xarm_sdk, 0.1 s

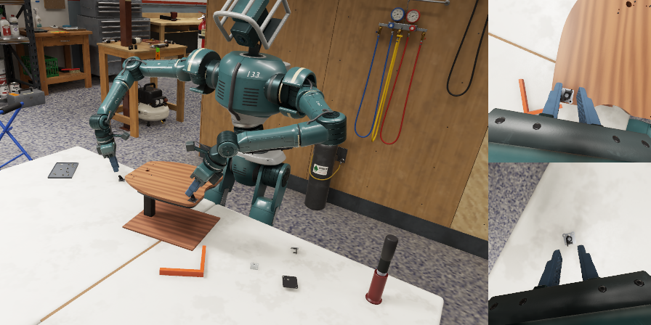R 317 -445 63, -19 18 -97, 70 72 0, 28. L 483 88 217, 9 -50 -86, -98 -18 0, 26. Base. Camera 1336 731 808, -80 -44 -41, -52 85 10
right.set_servo_cartesian([316.8, -444.7, 63.3, 180.0, -15.1, 136.0])
right.set_gripper_position(214)
left.set_servo_cartesian([483.5, 87.8, 217.4, 179.8, -30.4, -79.7])
left.set_gripper_position(200)
base.move(0.0, 0.0, 0.0)

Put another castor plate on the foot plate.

right.set_servo_cartesian([316.8, -444.7, 63.2, 180.0, -15.1, 136.0])
left.set_servo_cartesian([482.8, 90.5, 235.4, 179.7, -30.4, -79.6])
